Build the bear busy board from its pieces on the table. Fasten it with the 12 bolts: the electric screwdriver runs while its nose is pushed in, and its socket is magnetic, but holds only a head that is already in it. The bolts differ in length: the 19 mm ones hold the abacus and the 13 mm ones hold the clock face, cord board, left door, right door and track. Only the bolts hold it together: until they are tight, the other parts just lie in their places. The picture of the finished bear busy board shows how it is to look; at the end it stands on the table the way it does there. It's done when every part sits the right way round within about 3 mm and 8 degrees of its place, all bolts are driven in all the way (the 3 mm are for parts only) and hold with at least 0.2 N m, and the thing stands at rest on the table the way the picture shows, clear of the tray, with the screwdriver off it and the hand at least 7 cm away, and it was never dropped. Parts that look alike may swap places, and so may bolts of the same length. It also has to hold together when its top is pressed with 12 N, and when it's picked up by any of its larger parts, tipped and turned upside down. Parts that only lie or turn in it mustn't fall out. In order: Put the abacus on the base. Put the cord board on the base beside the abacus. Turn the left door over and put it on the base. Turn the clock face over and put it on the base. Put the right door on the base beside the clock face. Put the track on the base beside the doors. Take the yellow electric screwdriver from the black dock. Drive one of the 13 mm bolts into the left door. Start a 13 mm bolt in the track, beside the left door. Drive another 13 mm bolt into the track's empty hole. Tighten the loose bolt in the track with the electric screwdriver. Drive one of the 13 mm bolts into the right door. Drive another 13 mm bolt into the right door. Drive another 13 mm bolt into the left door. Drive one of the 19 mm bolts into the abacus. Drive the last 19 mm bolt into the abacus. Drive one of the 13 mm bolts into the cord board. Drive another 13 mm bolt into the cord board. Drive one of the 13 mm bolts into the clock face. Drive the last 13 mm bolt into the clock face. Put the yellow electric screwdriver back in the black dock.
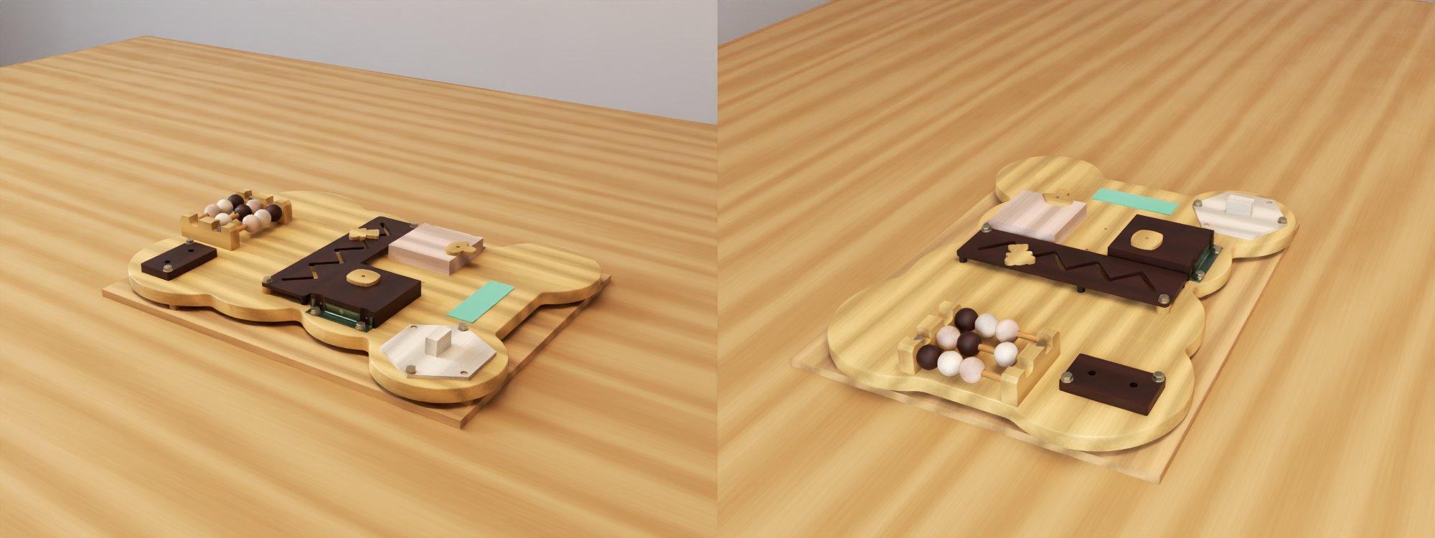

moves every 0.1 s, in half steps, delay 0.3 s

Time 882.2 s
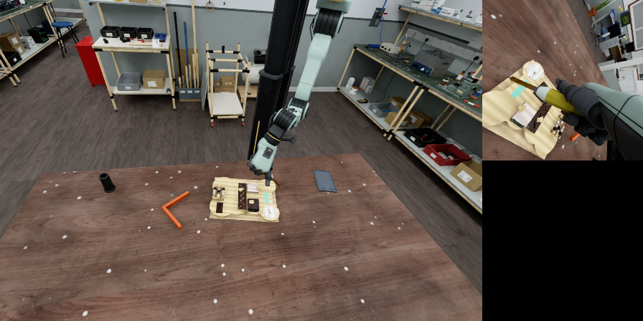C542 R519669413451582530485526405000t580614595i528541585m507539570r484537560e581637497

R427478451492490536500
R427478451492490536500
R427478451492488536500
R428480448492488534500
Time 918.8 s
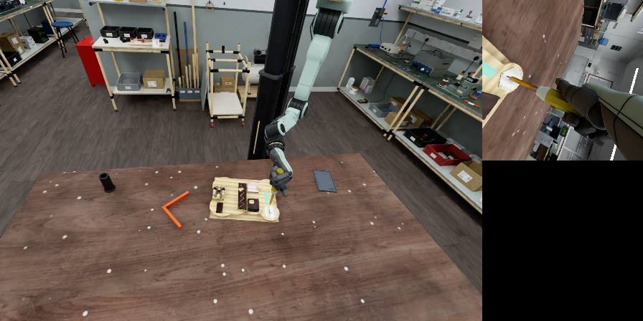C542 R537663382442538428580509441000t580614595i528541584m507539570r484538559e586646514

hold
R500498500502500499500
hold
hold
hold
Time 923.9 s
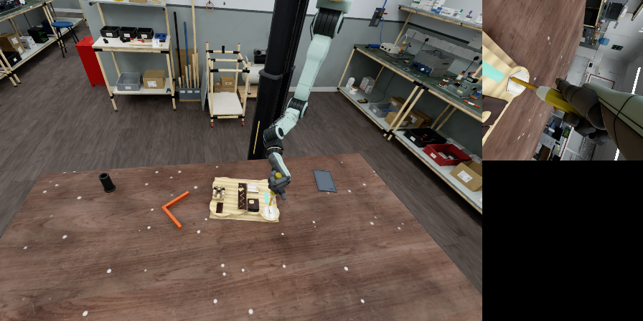C542 R536669382442540429580509441000t580614595i528541584m507538570r484538559e586645513

R502508499
hold
hold
R501508502
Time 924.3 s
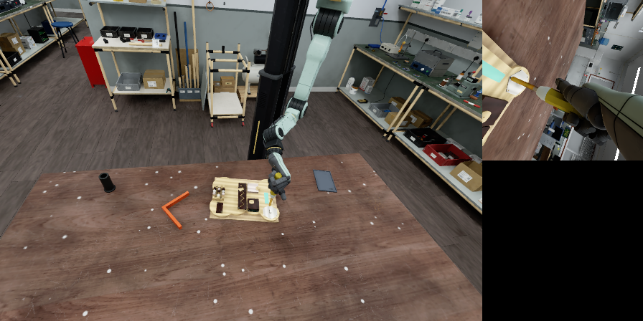C542 R537670382442540429580509441000t580614595i528541584m507539570r484538559e586645513

hold
hold
R500508500
hold
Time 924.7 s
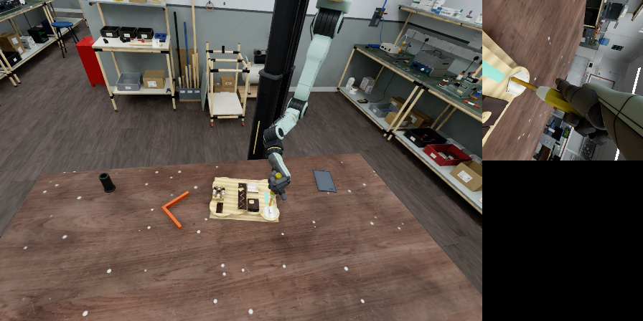C542 R537670382442540429580509441000t580614595i528541584m507538570r484538559e586645513

hold
hold
R502508499
hold
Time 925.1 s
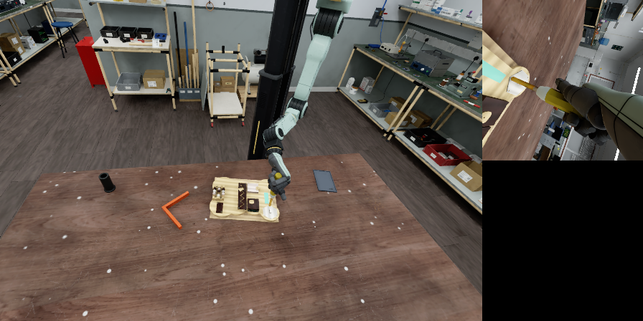C542 R536670382442540429580509441000t580614595i528541584m507539570r484538559e586645513

R500508500
hold
hold
hold
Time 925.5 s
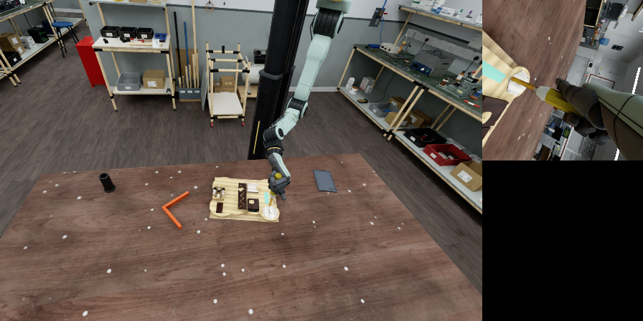C542 R537670382442540429580509441000t580614595i528541584m507538570r484538559e586645513

R500508500
hold
hold
hold
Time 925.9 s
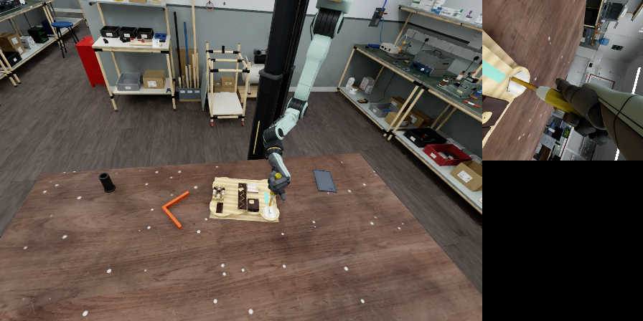C542 R536670382442540429580509441000t580614595i528541584m507538570r484538559e586645513

hold
hold
R501508502
hold
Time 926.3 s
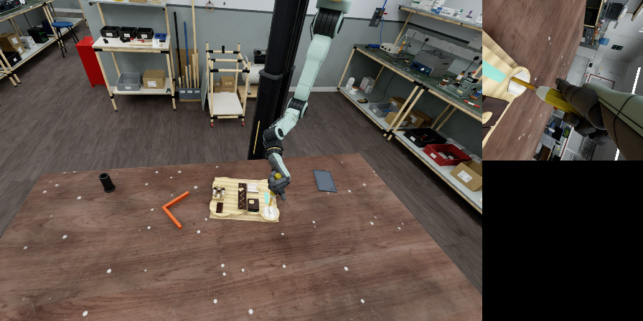C542 R536670382442540429580509441000t580614595i528541584m507539570r484538559e586645513

R502508499
hold
R500508500
hold
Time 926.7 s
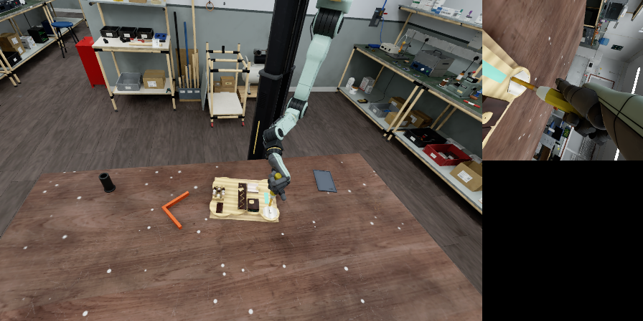C542 R537670382442540429580509441000t580614595i528541584m507538570r484538559e586645513

hold
hold
hold
hold
